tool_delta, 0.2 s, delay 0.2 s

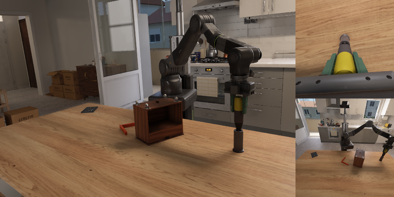R 365 317 1016, 0 100 0, 69 0 -73, 38. Base. Camera 503, -2 23 97, 100 7 0

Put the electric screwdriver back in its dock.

R500499501500500500490 B500500500
